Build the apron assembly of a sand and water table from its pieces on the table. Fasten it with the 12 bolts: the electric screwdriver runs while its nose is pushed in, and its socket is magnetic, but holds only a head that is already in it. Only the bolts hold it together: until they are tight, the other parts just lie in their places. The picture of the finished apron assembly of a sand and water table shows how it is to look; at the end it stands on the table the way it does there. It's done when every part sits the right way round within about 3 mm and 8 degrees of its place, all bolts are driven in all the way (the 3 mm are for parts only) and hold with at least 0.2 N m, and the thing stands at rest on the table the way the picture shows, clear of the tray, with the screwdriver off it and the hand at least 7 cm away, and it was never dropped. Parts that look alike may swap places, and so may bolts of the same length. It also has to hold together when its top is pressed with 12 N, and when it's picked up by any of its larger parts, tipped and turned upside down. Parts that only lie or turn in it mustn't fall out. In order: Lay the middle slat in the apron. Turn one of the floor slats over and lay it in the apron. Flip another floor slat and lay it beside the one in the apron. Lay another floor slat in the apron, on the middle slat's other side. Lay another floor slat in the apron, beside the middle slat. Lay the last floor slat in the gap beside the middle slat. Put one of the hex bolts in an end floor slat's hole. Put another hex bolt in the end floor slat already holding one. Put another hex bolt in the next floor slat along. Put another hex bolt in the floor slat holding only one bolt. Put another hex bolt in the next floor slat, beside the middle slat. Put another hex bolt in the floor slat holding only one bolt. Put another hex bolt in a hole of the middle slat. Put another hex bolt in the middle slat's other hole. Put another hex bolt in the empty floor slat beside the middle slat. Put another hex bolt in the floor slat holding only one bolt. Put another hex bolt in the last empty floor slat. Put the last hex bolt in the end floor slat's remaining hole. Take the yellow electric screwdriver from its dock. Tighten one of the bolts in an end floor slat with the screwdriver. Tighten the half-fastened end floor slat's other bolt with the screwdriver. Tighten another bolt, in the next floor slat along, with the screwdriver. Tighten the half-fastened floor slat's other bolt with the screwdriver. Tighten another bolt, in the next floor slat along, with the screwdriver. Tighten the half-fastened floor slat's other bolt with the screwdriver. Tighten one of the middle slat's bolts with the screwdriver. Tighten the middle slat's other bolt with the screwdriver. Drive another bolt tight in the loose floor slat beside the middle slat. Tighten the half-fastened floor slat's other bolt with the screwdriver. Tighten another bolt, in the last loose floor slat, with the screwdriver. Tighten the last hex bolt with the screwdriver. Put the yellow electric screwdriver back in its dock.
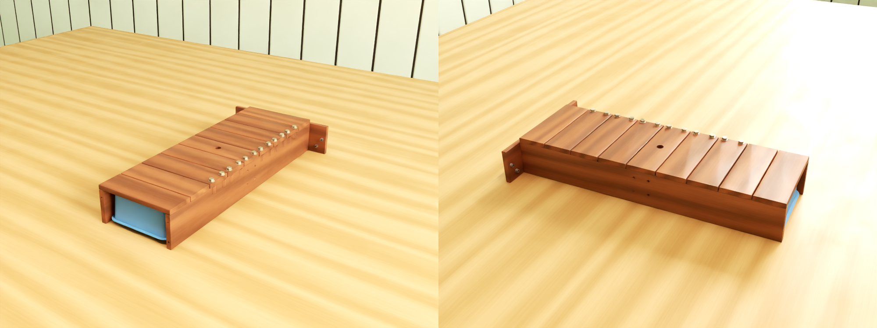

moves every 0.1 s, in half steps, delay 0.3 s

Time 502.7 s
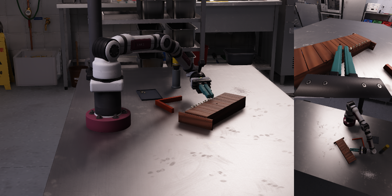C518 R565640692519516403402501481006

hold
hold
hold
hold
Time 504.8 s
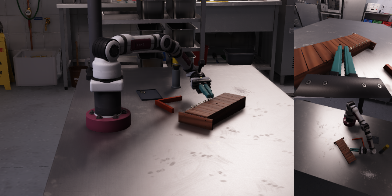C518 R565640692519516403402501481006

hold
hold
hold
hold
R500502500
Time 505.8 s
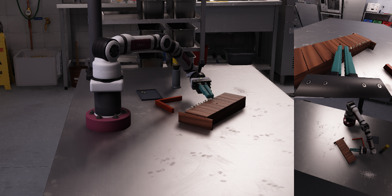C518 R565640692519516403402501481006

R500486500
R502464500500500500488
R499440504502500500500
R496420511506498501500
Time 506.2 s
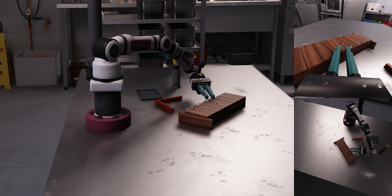C518 R565641692519516403402501481012

R484408520513496505500
R469406529518496509500
R455416538522496510500
R442430547529494512500
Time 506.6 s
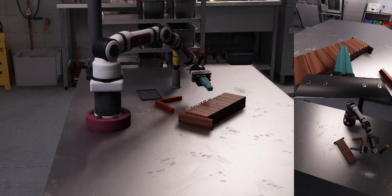C518 R565630693519518404402501480000

R432444557533494514500
R423454563535494513500
R418466566536494515500
R418478568536494515500
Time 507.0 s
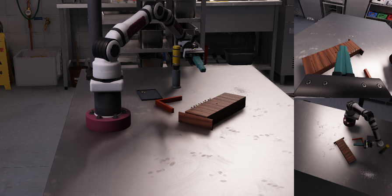C518 R557613700522535409403498476000

R417488570536494515500
R415494571536492517500
R415500573538492517500
R419504574538492517500
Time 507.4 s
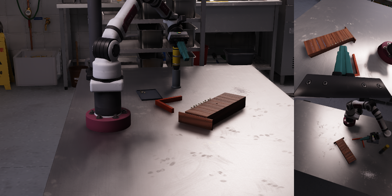C518 R541606712522558422405495469000

R421512573538494517500
R419522574538492517500
R421534572538492517500
R424546567538492517500
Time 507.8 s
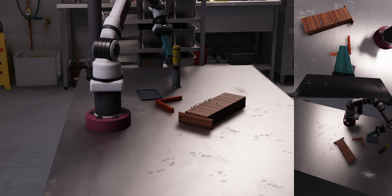C518 R524605727520578441408494462000

R433562559540492516500
R441576549540492516500
R451590541538494515500
R462598534535494513500
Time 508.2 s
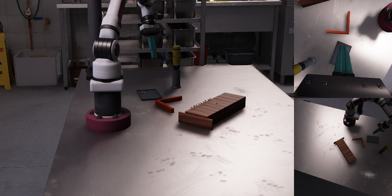C518 R508612740513592463411495454000

R477602525529494512500
R487602517522496510500
R494590509516498507500
R498572502511498502500
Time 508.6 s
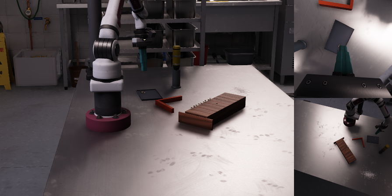C518 R498630748505599487414498449000

R500552500
R500536498
R500518500
R500508500
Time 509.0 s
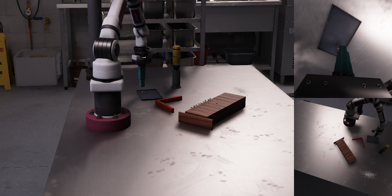C518 R496648750500600498415499447000

hold
R500500500
hold
hold
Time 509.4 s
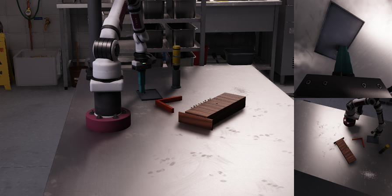C518 R496653750501600499416500446000

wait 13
R500502500
R498504500
R498506500
R500510500
R500510500
R500506500
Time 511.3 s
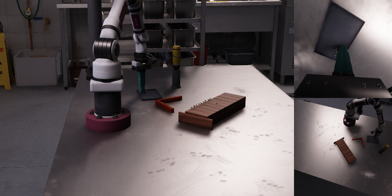C518 R495653750501600499416500446000

R502502502
R507502505
R512500508
R514500507
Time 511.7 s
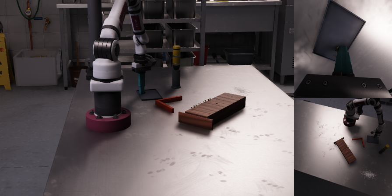C518 R495655750501600499416500446000

R514500507
R512500510
R512500510
R514500507
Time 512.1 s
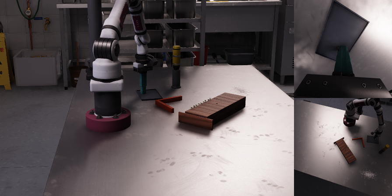C518 R497655751500600499416500446000

R511500504
R505500503
hold
hold
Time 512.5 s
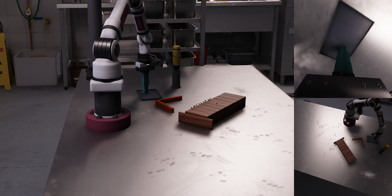C518 R500655753500600499416500446000

hold
hold
hold
hold
hold
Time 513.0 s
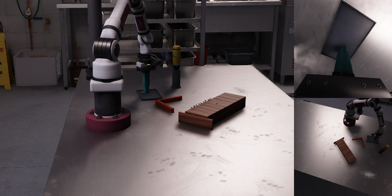C518 R501655754501600499416500446000

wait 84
R500490500500498502500
R500474498500496502500
R494464499500484500500
R484462503500466500500
R471474506500452500500
R459490508500444500500
R461508508500448500500
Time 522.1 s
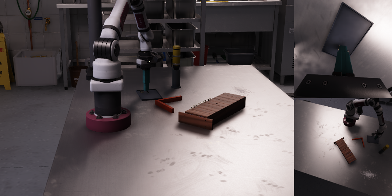C518 R500651754500600499418500442000

R475522505500458500500
R488528502500474500500
R496526501
R498516502
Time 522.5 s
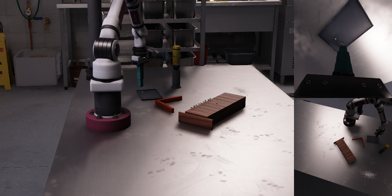C518 R493648755501600499444500417000

hold
R500500500500500500500
hold
R500500500
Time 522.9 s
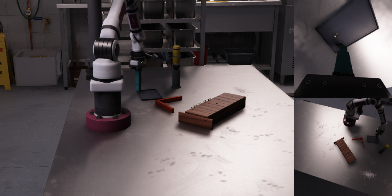C518 R492653756501600499454500411000

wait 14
R502502502
R502504502
R500506502
hold
R500504500
R504502497
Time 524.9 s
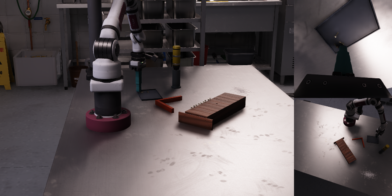C518 R492653756501600499454500411000

R507500496
R511500494
R513500493
R512500491
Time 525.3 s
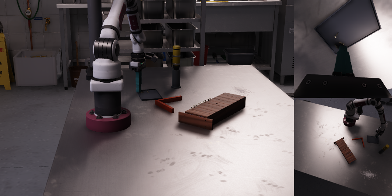C518 R492654756501600499454500411000

R513500493
R511498494
hold
hold
